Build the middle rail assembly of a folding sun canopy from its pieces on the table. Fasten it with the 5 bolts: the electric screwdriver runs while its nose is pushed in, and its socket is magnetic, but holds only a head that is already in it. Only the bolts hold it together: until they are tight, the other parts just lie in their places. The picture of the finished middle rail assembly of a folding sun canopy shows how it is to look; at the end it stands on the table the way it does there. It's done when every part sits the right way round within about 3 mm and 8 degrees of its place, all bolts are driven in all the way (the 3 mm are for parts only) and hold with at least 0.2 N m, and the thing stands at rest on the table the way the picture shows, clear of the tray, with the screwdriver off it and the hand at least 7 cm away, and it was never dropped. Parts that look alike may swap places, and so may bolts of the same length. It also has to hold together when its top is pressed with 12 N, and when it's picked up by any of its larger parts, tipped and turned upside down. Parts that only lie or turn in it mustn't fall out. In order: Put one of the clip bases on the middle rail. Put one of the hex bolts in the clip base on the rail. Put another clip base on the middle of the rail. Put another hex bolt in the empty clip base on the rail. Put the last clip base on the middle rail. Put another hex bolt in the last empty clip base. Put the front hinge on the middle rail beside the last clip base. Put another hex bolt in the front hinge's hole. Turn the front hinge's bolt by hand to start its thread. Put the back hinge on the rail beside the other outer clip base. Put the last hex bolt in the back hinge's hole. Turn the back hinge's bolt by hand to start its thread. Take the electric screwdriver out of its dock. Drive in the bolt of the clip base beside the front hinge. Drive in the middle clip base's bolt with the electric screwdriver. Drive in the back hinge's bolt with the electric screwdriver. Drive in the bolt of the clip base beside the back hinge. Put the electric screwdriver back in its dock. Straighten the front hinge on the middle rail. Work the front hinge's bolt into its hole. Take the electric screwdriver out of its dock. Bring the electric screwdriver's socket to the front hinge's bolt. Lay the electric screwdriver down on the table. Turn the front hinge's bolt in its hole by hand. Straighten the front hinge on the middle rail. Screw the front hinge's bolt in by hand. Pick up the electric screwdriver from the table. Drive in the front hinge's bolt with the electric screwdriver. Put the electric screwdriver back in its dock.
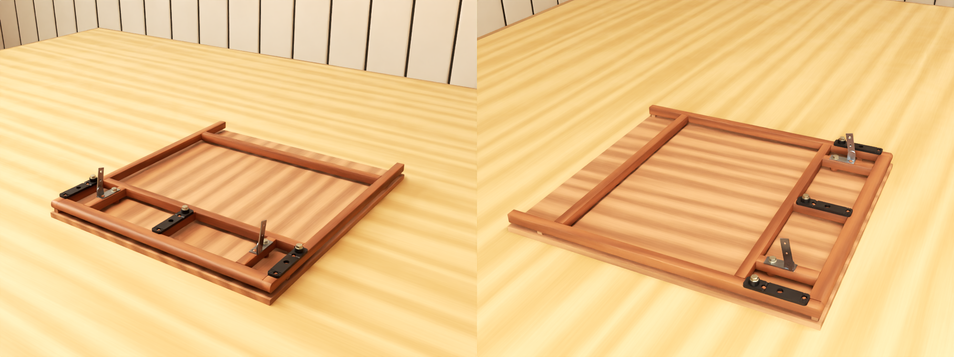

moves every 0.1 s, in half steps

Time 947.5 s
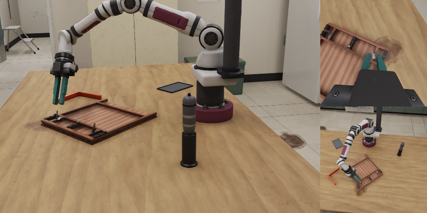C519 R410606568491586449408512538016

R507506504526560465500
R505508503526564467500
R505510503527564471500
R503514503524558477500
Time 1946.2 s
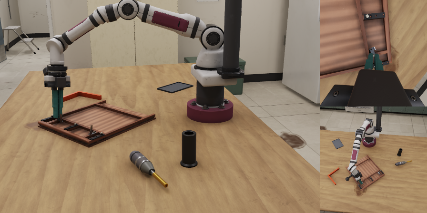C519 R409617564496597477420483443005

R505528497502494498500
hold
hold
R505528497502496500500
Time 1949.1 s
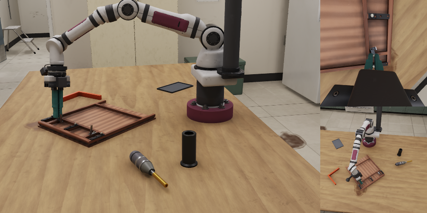C519 R409617564496597477427482434005

hold
R505528497502496498500
R505528497502496498500
hold
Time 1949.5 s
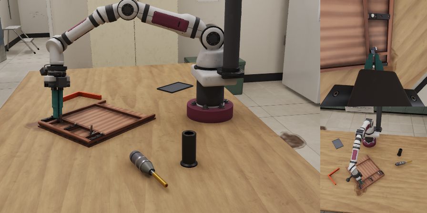C519 R409617564496597478428482433005

R505528495502496500500
R505528495502494500500
hold
hold
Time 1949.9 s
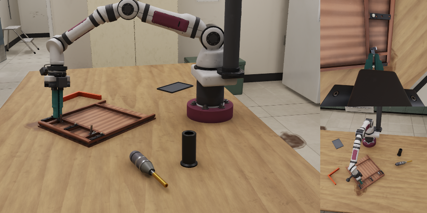C519 R409617564496597478429481432005

R505530495500496498500
hold
R503530495500496500500
R503528495502494500500
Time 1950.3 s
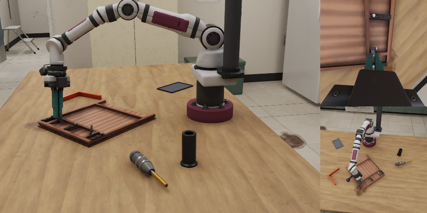C519 R409617564496597477430481431005

hold
hold
R505528495500496500500
hold
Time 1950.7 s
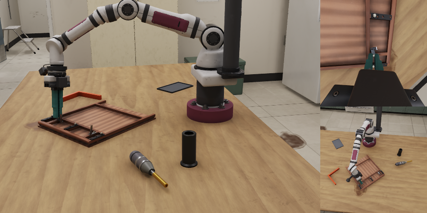C519 R409617564496597478431481430005

R503528497500496500500
hold
R503528495502496498500
hold
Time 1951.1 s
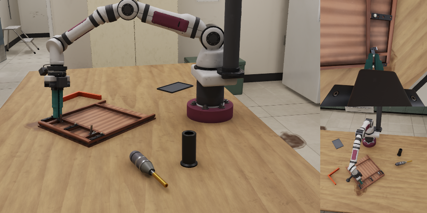C519 R409617564496597477432481429005

hold
hold
hold
hold
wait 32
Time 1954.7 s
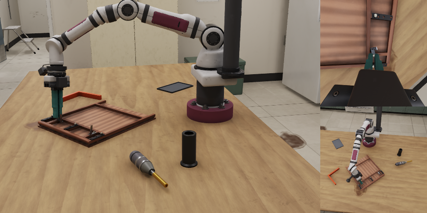C519 R409617564496597478433481428005

hold
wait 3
R505524497500498500509
R504516499
R504508501501510496500
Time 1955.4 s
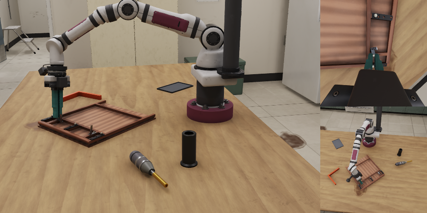C519 R409617564496597477433481429005

R506508501501540488500
R506508501498568483500
R506508501498578481500
R506508501499580479500
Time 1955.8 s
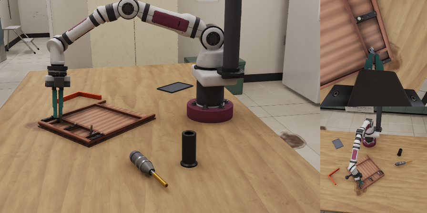C519 R409617564496597478406488467006

R506508501499580479509
R506508499497580479500
R506508499497580479500
R506508499498568481500
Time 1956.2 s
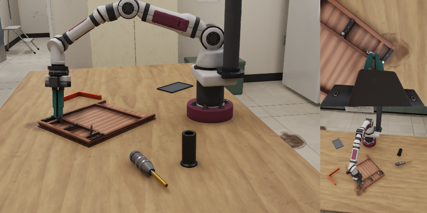C519 R410617564496597477403501523006

R504508499499540487500
hold
hold
hold
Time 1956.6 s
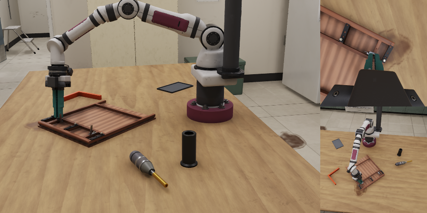C519 R410617564496597477406504533006

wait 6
R504508499500500498490
hold
hold
hold
hold
R502512498
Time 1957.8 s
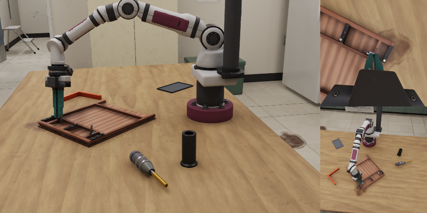C519 R410617564496597477406504534005

R502514498
R503518497
R503520497
R503524495
R503526495
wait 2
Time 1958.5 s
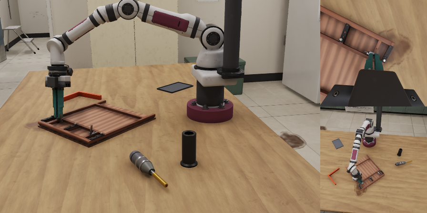C519 R410617564497597477406505534005

hold
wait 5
R503526495500498500500
R503524495
R503524495502496500500
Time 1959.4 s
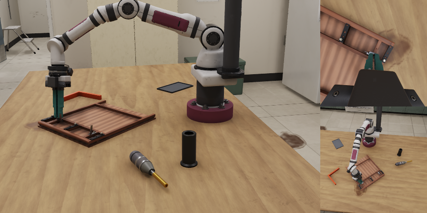C519 R410617564496597477406504533005

hold
R504524493500494500500
hold
R504524493500496498500
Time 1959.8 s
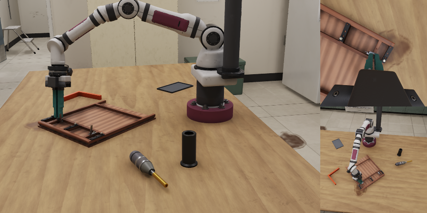C519 R410617564496597478405503531005

R504524493500496498500
R503524495500494500500
hold
hold
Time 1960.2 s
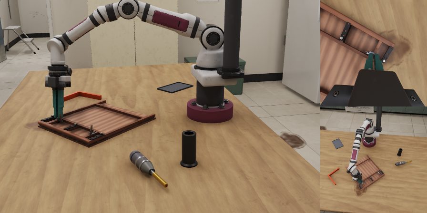C519 R410617564496597477404503529005

R503526495500496500500
R503526495500494500500
hold
R503526495502496498500
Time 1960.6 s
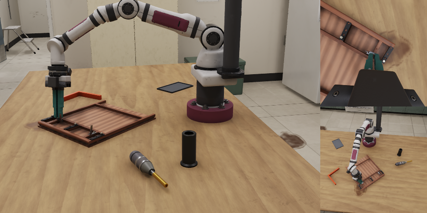C519 R410617564496597477404503528005

R503526495502496498500
R503526495500494500500
R503526495500494500500
hold
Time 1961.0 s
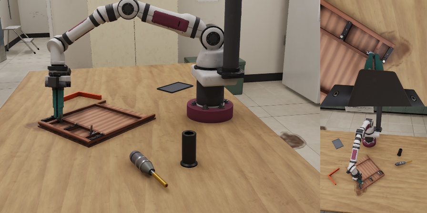C519 R410617564496597477403502525005

R503526495502496500500
R503526495502494500500
hold
hold
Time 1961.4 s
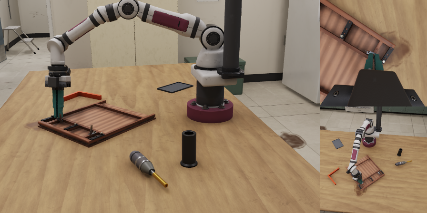C519 R409617564496597477403502524005

R503526497500494500500
hold
R503526495
R503526495502496498500
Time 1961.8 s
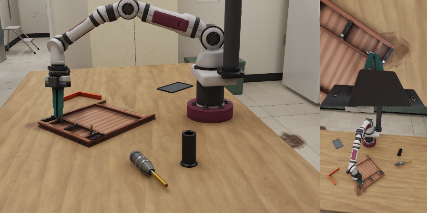C519 R409617564496597477402501522005

R503526495502494500500
hold
R503526495502494500500
hold
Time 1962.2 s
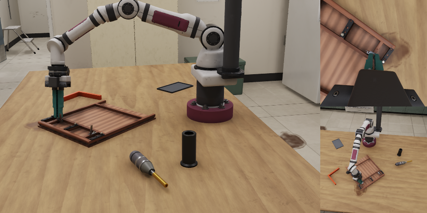C519 R409617564496597477402500519005

hold
R503526497500496498500
R503526497500494498500
R503526497502494500500
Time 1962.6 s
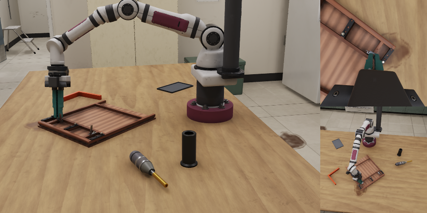C519 R409617564497597477402501517005

hold
R503526495502496500500
R503524495
R503524495500494500500
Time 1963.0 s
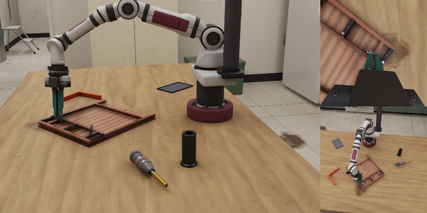C519 R409617564496597477401500516005

hold
R503524497
R503524497502496498500
R503524497502494498500
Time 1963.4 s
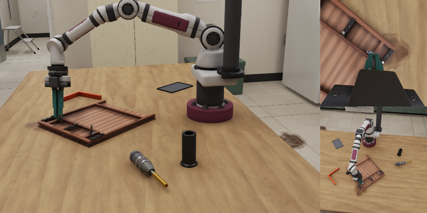C519 R409617564496597477401499513005

hold
R503524497500496500500
R503526497502496500500
R503524497502494500500
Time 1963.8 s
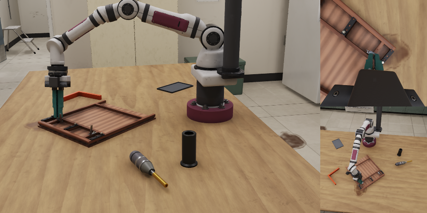C519 R409617564496597478401499512005

hold
R503524497500496500500
R503524497500496500500
hold
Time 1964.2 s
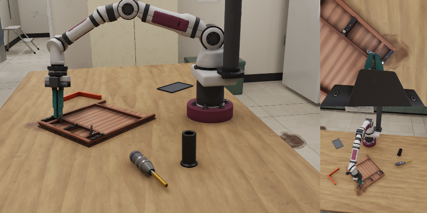C519 R409617564496597477400498510005

hold
hold
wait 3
R505524497500496500500
hold
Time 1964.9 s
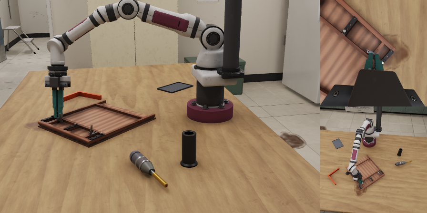C519 R409617564496597477400498509005

R505524497502496498500
R503524497502496498500
R505524497500494500500
R505524497500494500500
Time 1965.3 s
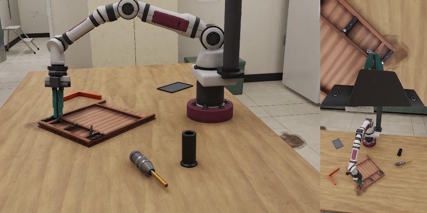C519 R409617564496597477400497507005

hold
R505526495502496498500
R505526495502494498500
hold
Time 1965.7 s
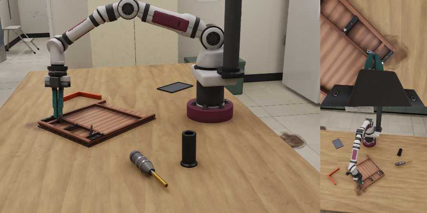C519 R409617564496597478400497505005

R505526495500494500500
hold
R505526495500496498500
R505526497500494498500
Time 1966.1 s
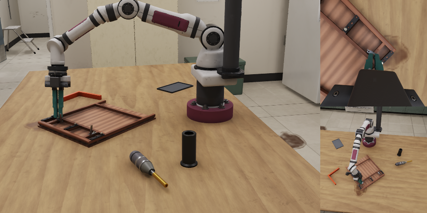C519 R409617564496597477400497503005

hold
hold
R505526497502496498500
R503526495502494498500
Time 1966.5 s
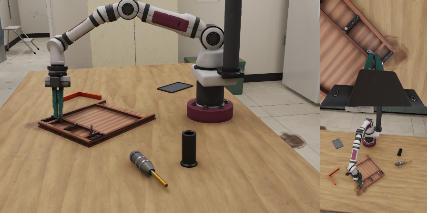C519 R409617564496597477400496501005

hold
R505526495502496500500
R503526495502496500500
R503526495502494500500
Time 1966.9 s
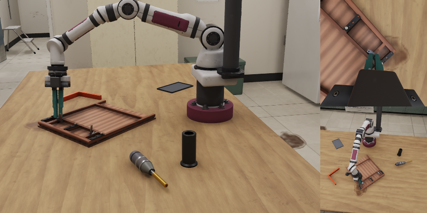C519 R409617564496597477400496499005

hold
R503526495500496500500
R503526495500494498500
hold
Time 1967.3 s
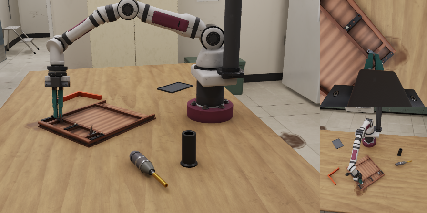C519 R409617564497597477400496496005

R503526495502496500500
R505526495502496500500
R503526495502494500500
hold
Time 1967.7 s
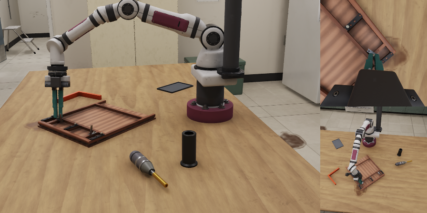C519 R409617564496597477400495494005

hold
R505526495500496500500
R505526495500494500500
hold
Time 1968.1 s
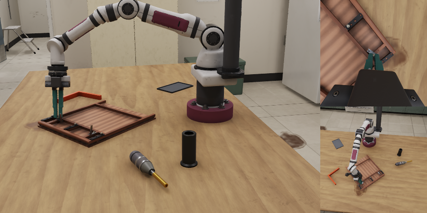C519 R409617564496597477400494492005

R505526495502496498500
R505526495502494498500
hold
hold
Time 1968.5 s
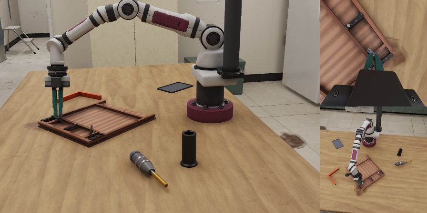C519 R409617564496597477401494491005

R505524495500496500500
R505524495500494500500
hold
R505524495502494498500
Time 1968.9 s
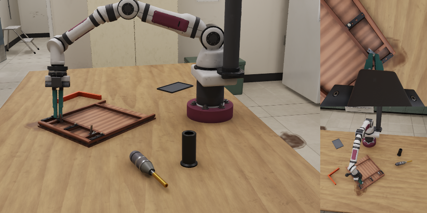C519 R409617564496597477401493489005

hold
hold
R505526495500496498500
R505526495500494500500
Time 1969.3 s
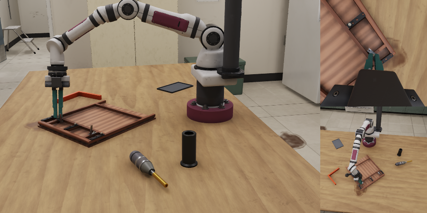C519 R409617564496597477401493487005

hold
R503526495502496498500
R503526495502494498500
hold
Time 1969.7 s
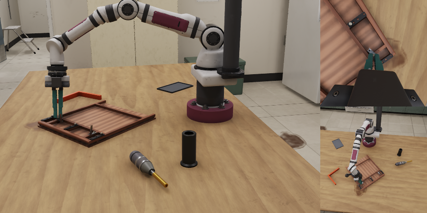C519 R409617564496597477402493484005

hold
hold
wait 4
R503526495500498500500
R505526495500496500500
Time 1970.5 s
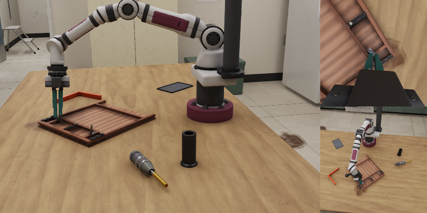C519 R409617564496597477402492483005

hold
R503526497502496498500
R503526497502496498500
R503526497502494500500
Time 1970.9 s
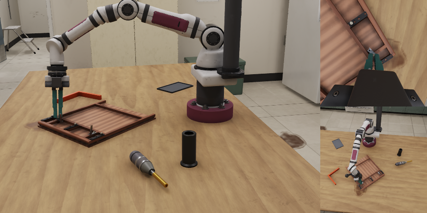C519 R409617564496597477402492482005

hold
hold
R505526497502496500500
R505526497502494500500
